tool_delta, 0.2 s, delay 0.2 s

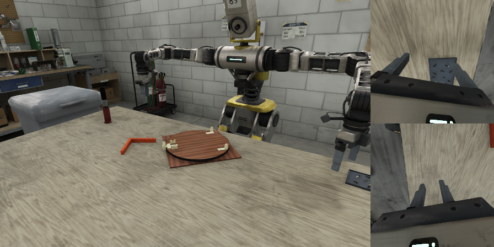R -240 310 1231, 0 100 0, -32 0 -95, 35. L 516 410 634, -4 100 -1, 83 4 55, 109. Base. Camera 481, -1 37 93, 100 4 0

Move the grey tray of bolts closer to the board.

R500500500 L433540500497498473500 B500500500
